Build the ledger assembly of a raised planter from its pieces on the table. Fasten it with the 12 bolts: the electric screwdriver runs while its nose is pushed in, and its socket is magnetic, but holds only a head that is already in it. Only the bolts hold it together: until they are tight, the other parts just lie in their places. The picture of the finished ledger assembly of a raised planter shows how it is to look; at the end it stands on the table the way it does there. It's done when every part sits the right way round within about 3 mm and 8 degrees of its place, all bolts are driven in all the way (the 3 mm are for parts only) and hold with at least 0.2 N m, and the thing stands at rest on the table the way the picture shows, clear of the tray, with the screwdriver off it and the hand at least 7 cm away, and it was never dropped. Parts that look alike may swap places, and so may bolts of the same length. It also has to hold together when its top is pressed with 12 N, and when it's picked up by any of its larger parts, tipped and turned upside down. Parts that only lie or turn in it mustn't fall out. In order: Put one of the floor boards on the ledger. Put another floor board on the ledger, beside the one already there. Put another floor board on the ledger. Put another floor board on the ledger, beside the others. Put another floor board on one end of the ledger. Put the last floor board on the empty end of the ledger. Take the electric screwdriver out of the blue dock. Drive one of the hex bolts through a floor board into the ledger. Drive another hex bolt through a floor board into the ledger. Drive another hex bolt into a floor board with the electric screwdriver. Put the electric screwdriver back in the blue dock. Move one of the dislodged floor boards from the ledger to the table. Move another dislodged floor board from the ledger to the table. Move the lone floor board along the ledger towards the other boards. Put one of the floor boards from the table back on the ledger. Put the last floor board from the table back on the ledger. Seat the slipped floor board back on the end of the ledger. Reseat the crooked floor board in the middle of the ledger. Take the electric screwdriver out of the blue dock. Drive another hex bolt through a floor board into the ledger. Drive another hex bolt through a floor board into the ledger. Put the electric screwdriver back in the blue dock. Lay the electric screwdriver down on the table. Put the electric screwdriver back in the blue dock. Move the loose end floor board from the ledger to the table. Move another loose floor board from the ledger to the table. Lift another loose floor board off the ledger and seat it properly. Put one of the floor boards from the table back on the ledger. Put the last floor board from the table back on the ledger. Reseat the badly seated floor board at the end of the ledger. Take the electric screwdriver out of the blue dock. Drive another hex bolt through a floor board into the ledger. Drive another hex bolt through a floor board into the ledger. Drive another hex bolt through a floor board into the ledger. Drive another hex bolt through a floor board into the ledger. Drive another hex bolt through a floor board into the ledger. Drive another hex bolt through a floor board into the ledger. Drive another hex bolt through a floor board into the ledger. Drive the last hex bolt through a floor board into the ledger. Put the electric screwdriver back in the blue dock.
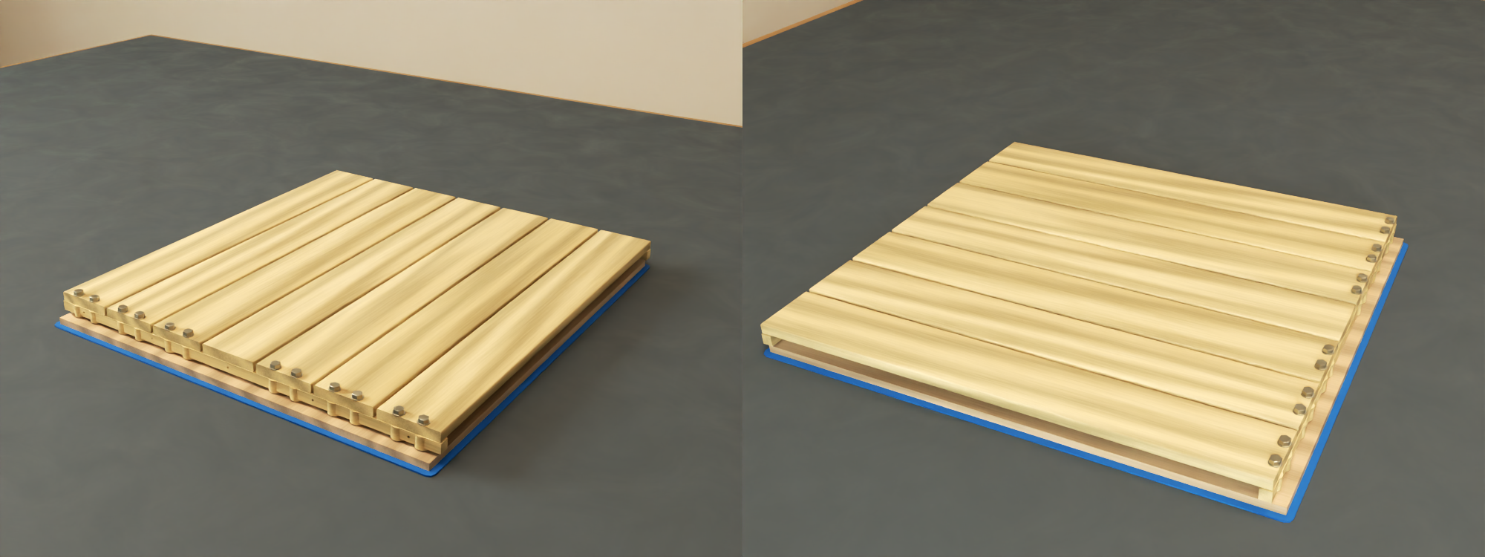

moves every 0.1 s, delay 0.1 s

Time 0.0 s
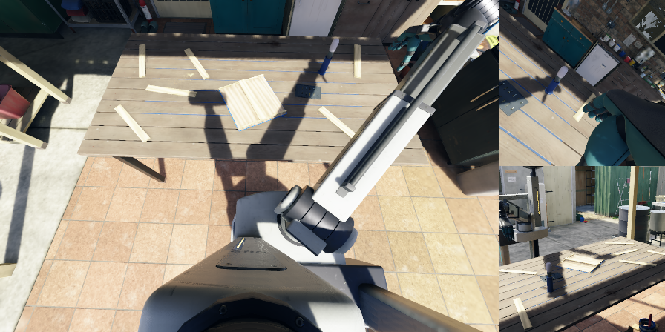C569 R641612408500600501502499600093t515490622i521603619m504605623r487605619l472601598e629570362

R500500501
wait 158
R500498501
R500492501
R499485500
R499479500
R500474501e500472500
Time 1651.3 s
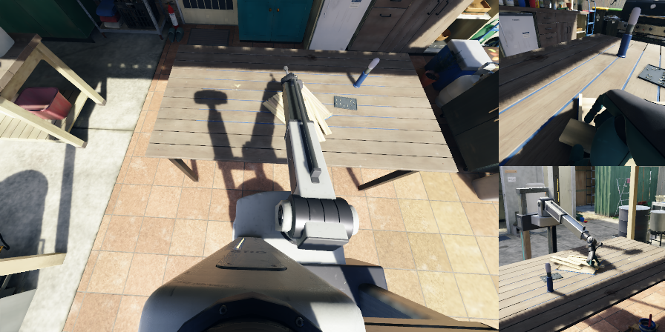C569 R575715479483585549597507522019t516521606i516576605m507533571r493528565l483531557e555665422

Rm500502509r499501507l499501513
Rm500503508r499503512
Rm500502507r499504511l499502511
Rm500501506r499503509l499503509
Rr499503505l499504508
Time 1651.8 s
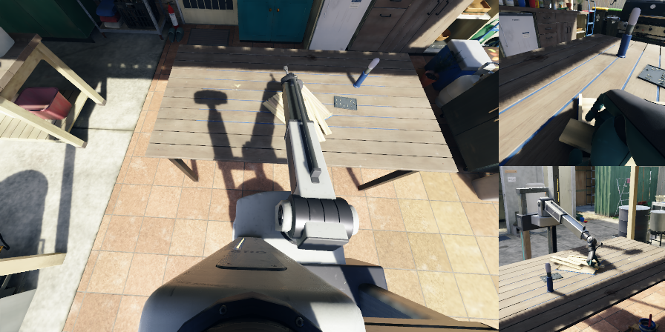C569 R575715479483585549597507522024t516518607i516578605m507536585r491532581l482532572e555664422

R501500501r500500499l499504506
R501496500m500501501r500499498
R501492499r501497496l499502503
R500487499r500499497l501499499
R500485500r500499497l502498496
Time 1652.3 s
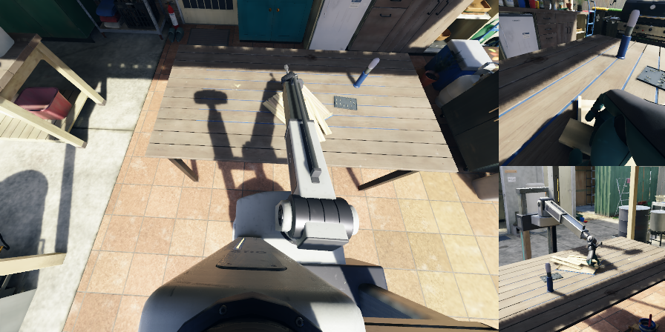C569 R574711479483585550597507522025t516518607i516578605m507537587r491532581l480534576e555662421

Rr500499497
R501498500
Rl501499498
Rl501500498
R500499499l501500498
R502497493499500500500
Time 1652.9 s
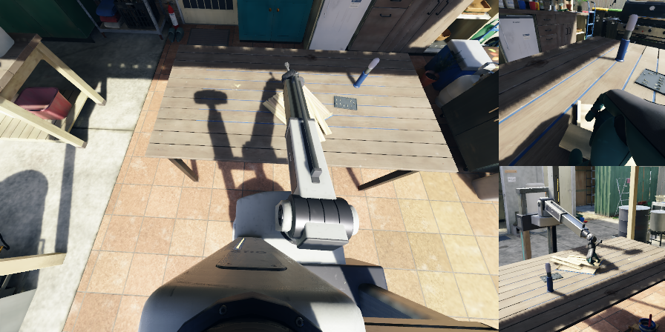C569 R575709478483585549597507522025t516518607i516579605m507537587r491531578l481532571e555659421

R504494486497500499500
R505494478496500499500
R506495471495500499500
R508497466495500499500
R508499463494500499500
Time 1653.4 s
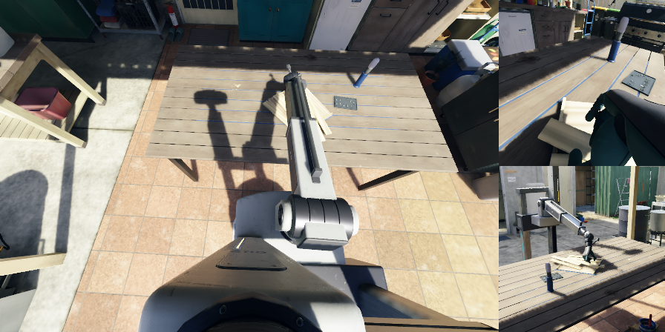C569 R578707463484589543597507521025t516518607i516579605m507537587r491531578l481532571e557655410

R508501465494499499500
R508502470495499499500
R506503476496500499500
R503503481497500500500
R501502490
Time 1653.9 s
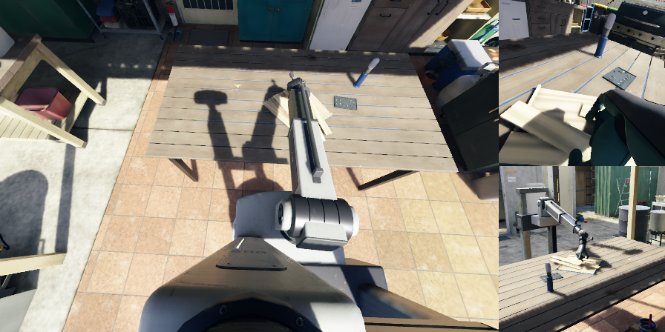C569 R581708450485592536597507521025t516518607i516579605m507537587r491531578l481532571e559654398

hold
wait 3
R501500500
hold
hold
hold
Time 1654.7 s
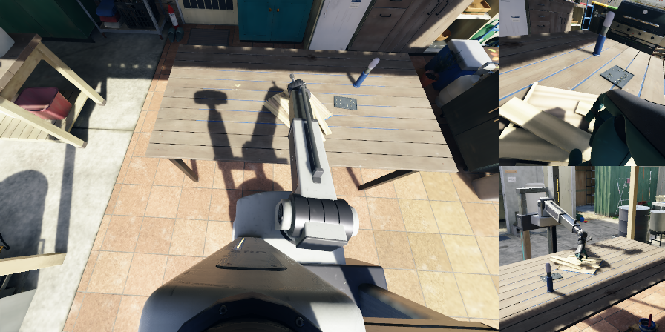C569 R581708449485592536597508522025t516518607i516579605m507537587r491531578l481532571e560654398

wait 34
R500502503498500499500
R500505506495501498500
R500507509492501498500
R499507509492500499500
R499507509492500499500
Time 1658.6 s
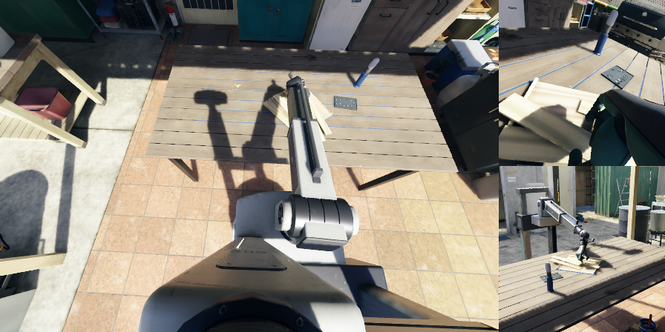C569 R580711452487595527598507520025t516518607i516579605m507537587r491531578l481532571e558655405

R499507510492501498500
R500505508494501498500
hold
hold
R500499500
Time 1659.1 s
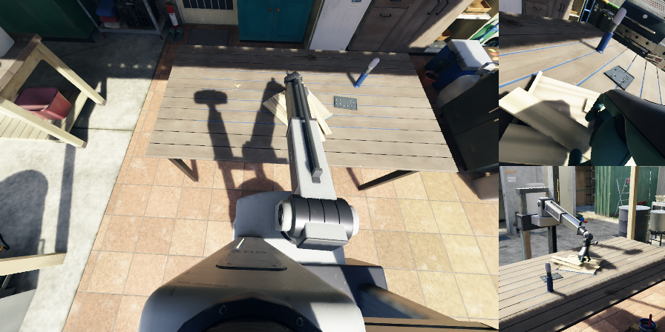C569 R580713454490598519598506519025t516518607i516579605m507537587r491531578l481532571e557656412

hold
hold
R500502501
R500503501
R500503500
R501503500
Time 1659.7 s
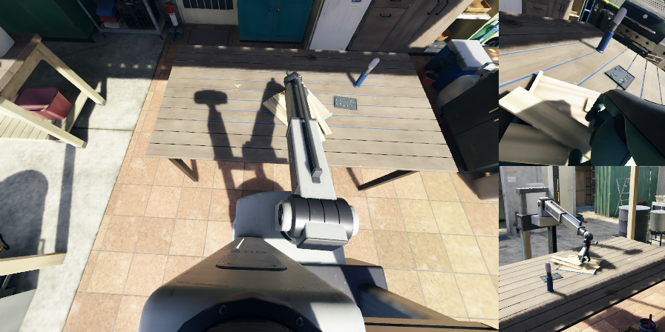C569 R580713454490598519598506519025t516518607i516579605m507537587r491531578l481532571e557657412

R501503500
R501503501
hold
R501502500
R501502500
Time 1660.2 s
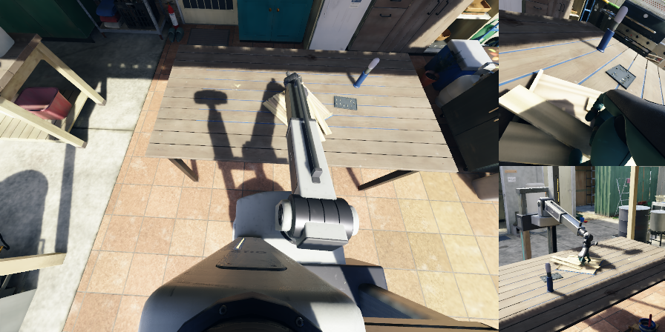C569 R580715454490598519598506519025t516518607i516579605m507537587r491531578l481532571e557658412

R501502500
hold
R500500500
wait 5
Rt500501499i500499500
Rt501504498i501495500
Rt501504498
Rt501504498i501495500
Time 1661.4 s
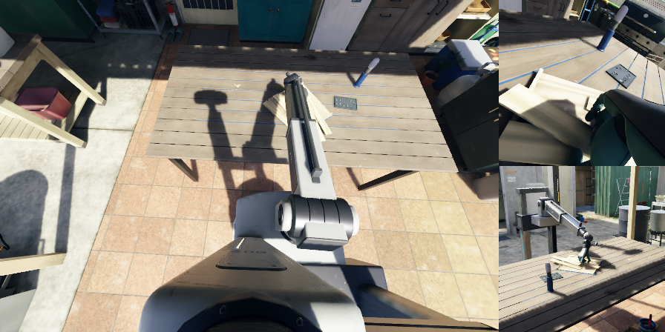C569 R580715454490598519598506519021t516520605i517576605m507537587r491531578l481532571e557658412

Rt500505499i500495500
Rt500501500i500499500
Rt500503500i500497499m500499499r500500498l501500499
Rt500506498i501493497m500498496r500499496l502499496
Rt501509497i502491496r500499496
Rm500498496r500499496l502499496
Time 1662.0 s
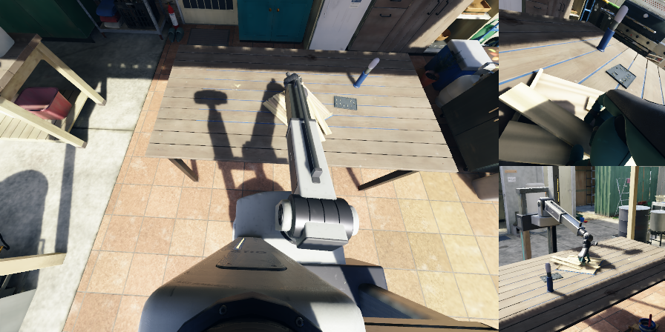C569 R580715454490598519598506519016t517522605i517573605m507535584r492530576l482532568e557658412

Ri501491497m500498496r500499496l502499496
Rt500509497m500498496r500499496l501499496
R501501500m500499496r500499496l501499496
Rm500499496r500499496l501500496
Rm500499496r500499496
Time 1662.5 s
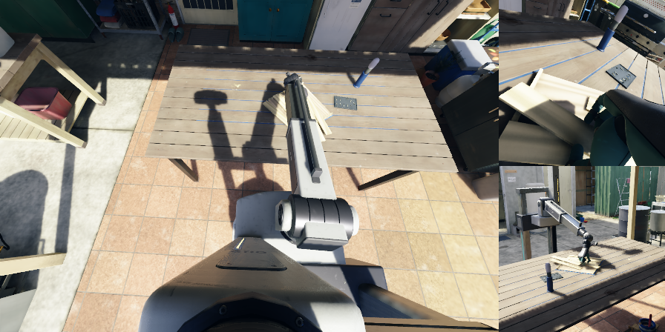C569 R580715454490598519598506519015t517523605i517572605m507533578r492529571l483530561e557658412

Rm500499496r500499496l501500497
Rm500499496r500499496l500500498
R500500501m500500496r500500496l500500498
R500499501l500501499
Rm500501498r500500497l500501499
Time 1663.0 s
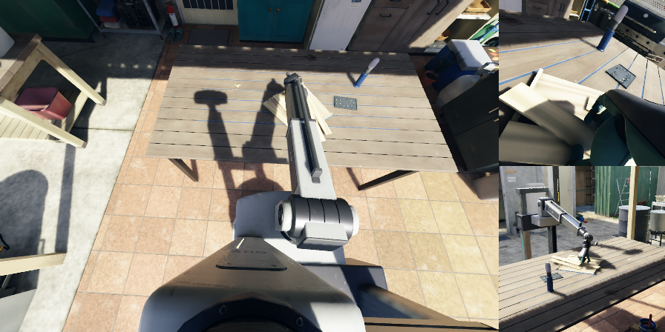C569 R580715454490598519598506519013t517523604i517571604m507532572r492528566l483530557e557658412

Rt501509497i501493498m500501498r500500497
Ri501492498
Rr500501498
hold
R499501502
R498501505
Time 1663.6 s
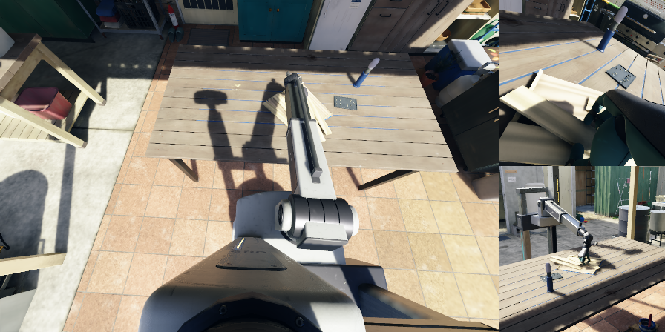C569 R580715454490598519598506519013t517524604i517571605m507533570r492529564l483531556e557658412

R497501507
R496501508
R496501508
R496501508
R496501508
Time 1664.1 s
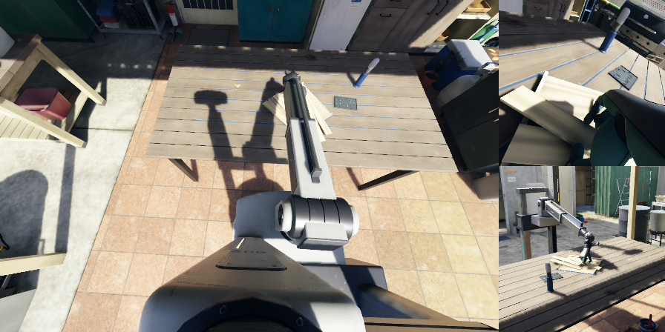C569 R578715458490598519598506519013t517524604i517571605m507533570r492529564l483531556e555658416

R496501508
R498502506
R499502502
Rt500504499i501496499
Rt500499500i500500499r500500499
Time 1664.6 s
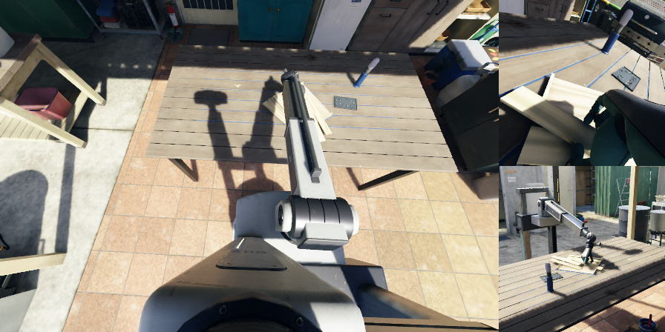C569 R577715460490598519598506519013t517524604i517572605m507533570r492529564l483531556e554658418

Ri500501500r500500499
Rr499500500
Rt500498501i500502501r499500500
Ri500503501r500501500
Rt499495502i499507501m500500502r500500501l500500502
Rt499495502i498508501m500501508r500501505l500500506
Ri498507500m500501511r499501506l500500509
Ri500502500m500502511l500499508
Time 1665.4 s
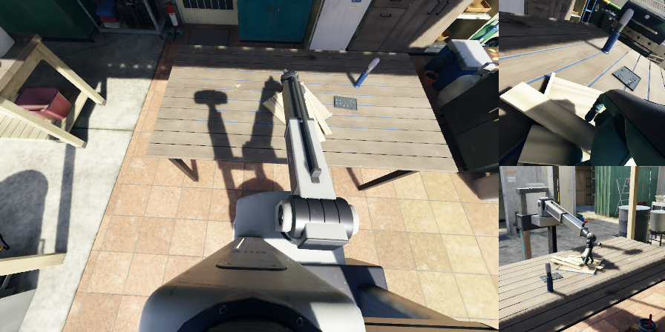C569 R577715460490598519598506519024t516518606i516580606m507533577r492530569l482531561e554658418

Ri500499500m500503508r500500506l500501507
Rm499502506r500500505
R501498500i500498500r500501504l500502505
R501494500r500501503l500501502
R500491500l500501502
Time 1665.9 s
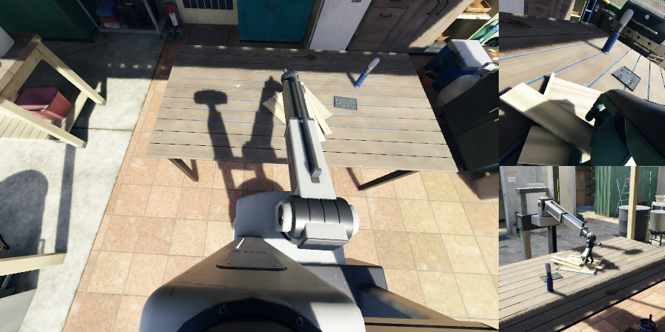C569 R577714460490598519598506519025t516517607i516579606m506536586r492531577l482532569e554657418

R500489500l500500502
R500491500
hold
hold
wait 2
R501500497501500501500
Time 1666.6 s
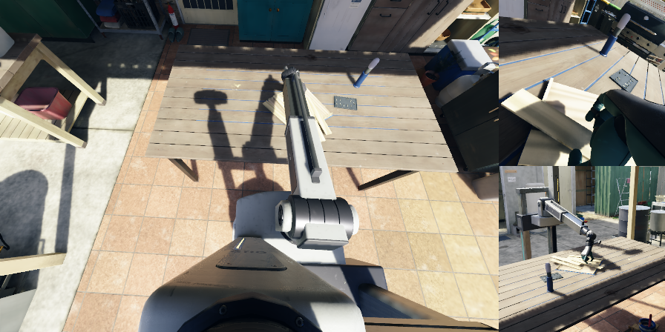C569 R577711460490598519598506519025t516517607i516579606m506536586r492531578l482532571e554654418

R502499492
R503498488502500500500
R503498486502500500500
R503499489502500501500
R502500494
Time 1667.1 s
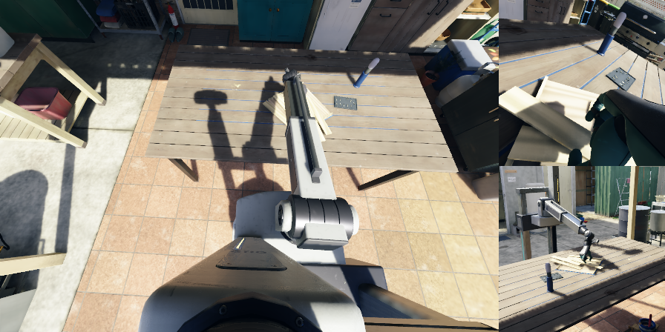C569 R578710455489597522598507519025t516517607i516579606m506536586r492531578l482532571e555654411

hold
hold
hold
hold
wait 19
R501505501502501500500
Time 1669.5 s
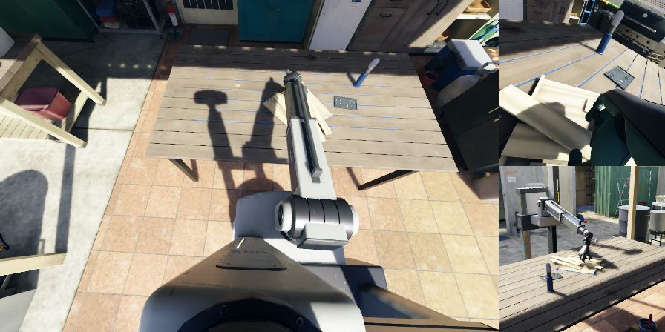C569 R578710454489597523598507519025t516517607i516579606m506536586r492531578l482532571e556654410

R502509500504502500500
R502507500
hold
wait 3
R500501500
R500502501
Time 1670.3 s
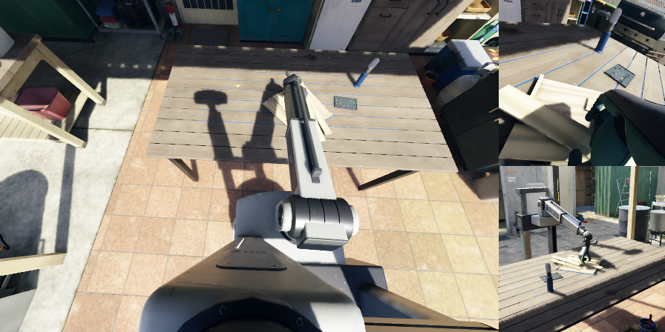C569 R578713454489596526598506517025t516517607i516579606m506536586r492531578l482532571e556657409

R500502501
R500502501
R500502501
R500502501
R500502500
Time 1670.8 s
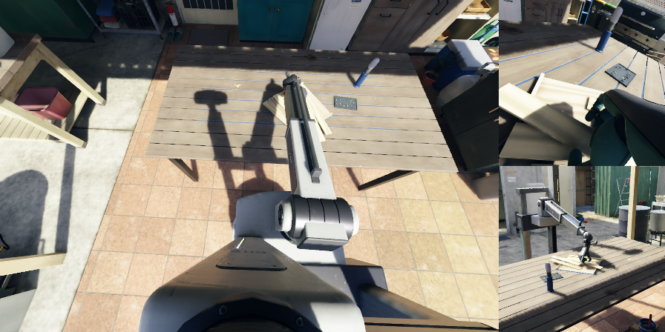C569 R578714455489596526598506517025t516517607i516579606m506536586r492531578l482532571e555658409

R500502500
R500502500
R501502500
hold
hold
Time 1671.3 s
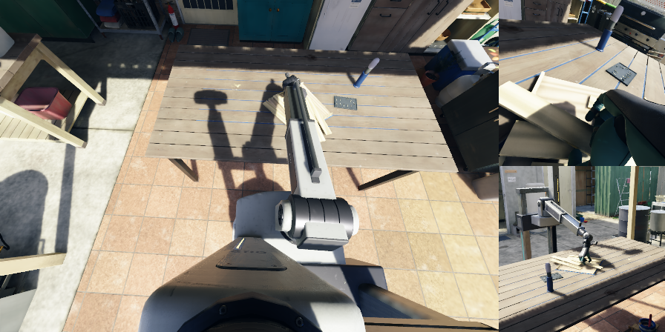C569 R578715454489596526598506517025t516517607i516579606m506536586r492531578l482532571e555659409

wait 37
Rt500501500
Rt501504498i501496500
hold
Rt501504498i501496500
Rt500504499i500495500
Rt500505499i500495499
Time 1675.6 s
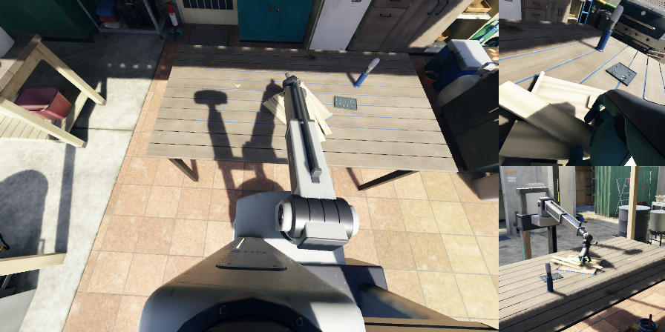C569 R578715454489596526598506517017t517522604i517574606m506536586r492531578l482532571e555659409

Rt500502500i500497500
Rt500503499i500497498l501500499
Rt500506498i501493497m501499497r500499496l501500497
Rt501509497i502491496m501498496l502499496
Rm501498496r500499496l502499496
Ri501492498m500498496r500499496l502500496
R501502501m500498496r500499496l501499496
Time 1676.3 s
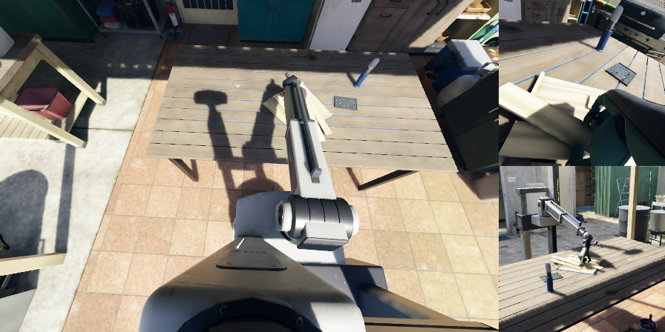C569 R578715454489596526598506517014t517523604i518571604m507533581r492530573l483531565e555658409

Rt500509497m500499496r500499496l501499496
Rm500499496r500499496l501499496
Rm500499496r500499496
Rm500499496r500499496l501500498
Rm500499496r500499496l500500498
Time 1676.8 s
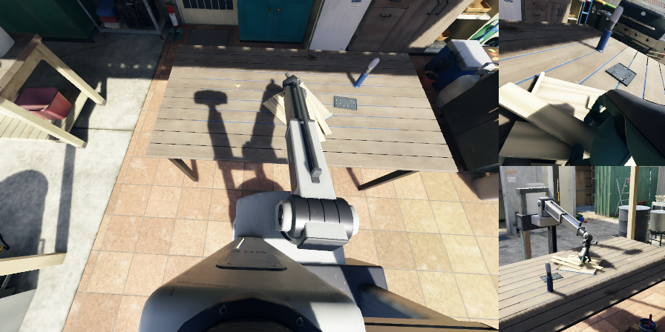C569 R578714455489596526598506518013t517523604i517571604m507532575r492528568l484530560e556658409

Rm500500497r500500496
Rm500500497l500501499
Rm500501498l500501499
R501499500m500501498r499501498
R501496500m500501498r499501498
R501492500r499501498
R501490499r500500498
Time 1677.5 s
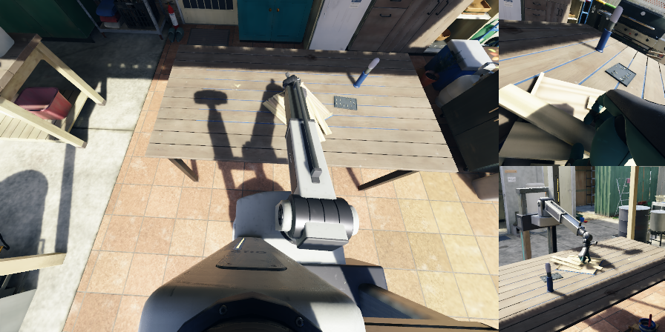C569 R578713454489596526598506517013t517524604i517571605m507532570r492529565l483531557e556657409

R500489500
R500489501t500508498
R500488501
R501487501
R501487501
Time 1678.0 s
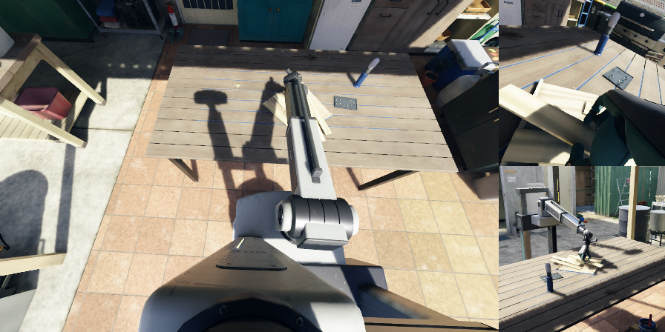C569 R578707454489596526598506517013t517524605i517571605m507533570r492529564l483531557e556651409

R501489500
R501493500
hold
hold
hold
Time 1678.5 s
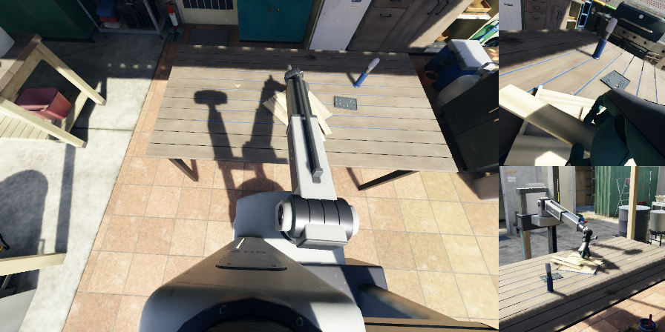C569 R579703454489596526598506517013t517524605i517571605m507533570r492529564l483531557e556649409

hold
hold
Ri502491496
hold
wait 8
R499499500
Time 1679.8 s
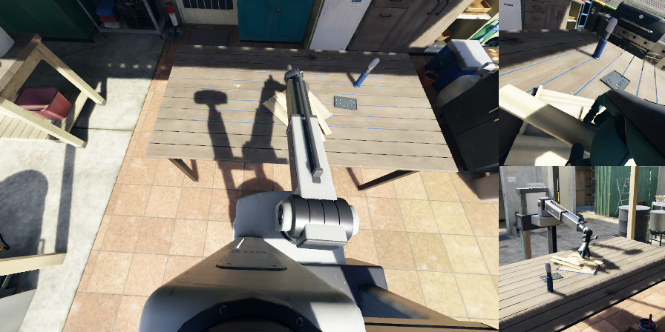C569 R579703454489596526598506517013t517524605i518571605m507533570r492529564l483531557e556649409

R494495496
R487491492501498500500
R479490486501496500500
R473493481500495500500
R467496477501495499500
